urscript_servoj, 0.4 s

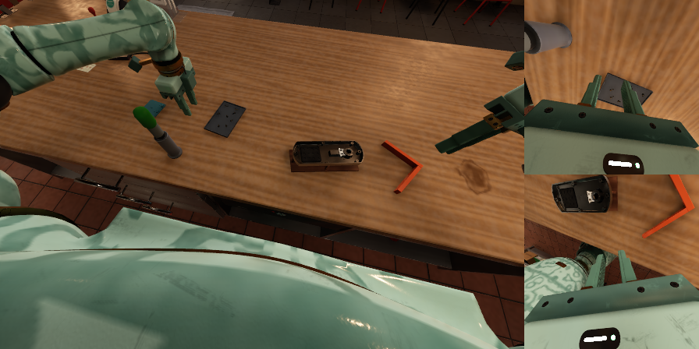R joints 76 67 -53 106 151 -124 -122, 436 -308 210, -17 37 -91, 38 -83 -41, 25. L joints 90 57 -87 97 115 -102 -19, 519 328 98, 0 0 -100, 100 0 0, 37. Torso joints 256. Base. Camera 160 14 507, 40 9 -91, 23 -97 0
servoj([1.3223, 1.1757, -0.9296, 1.8486, 2.6422, -2.1599, -2.1257]) # right
rq_move(198) # right
servoj([1.5698, 0.9985, -1.5146, 1.6892, 2.0056, -1.7810, -0.3290]) # left
rq_move(170) # left
set_torso([0.256])
set_base([0.000, 0.000, 0.0000])

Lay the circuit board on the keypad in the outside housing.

servoj([1.3229, 1.1753, -0.9302, 1.8484, 2.6422, -2.1608, -2.1251]) # right
servoj([1.5072, 1.0808, -1.4408, 1.4904, 2.0032, -1.7595, -0.7315]) # left
